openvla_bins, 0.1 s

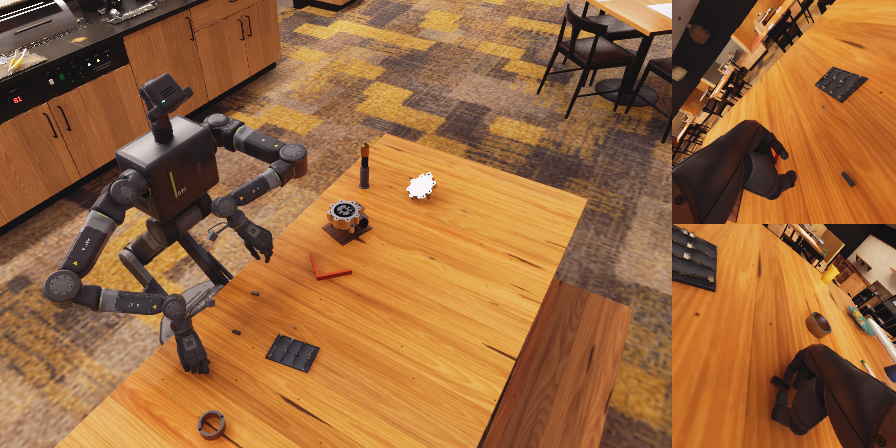R -417 446 1578, 1 74 68, 49 58 -65, 6, tips 17 32 106, 18 62 108, 7 43 74, -10 40 66, -21 39 60. L -249 116 1695, 10 68 73, -89 -26 37, 9, tips 15 -30 124, 15 -64 126, 6 -44 74, -10 -40 66, -21 -39 60. Base. Camera 1383, -2 -74 -67

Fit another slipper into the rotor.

128 128 128 128 128 128 5 128 128 128 129 126 128 128 128 128 128 128 128 128 128 128 128 128 128 128 128 128 26 128 128 128 128 128 128 128 128 128 128 128 128 128 128 128 128 128 128
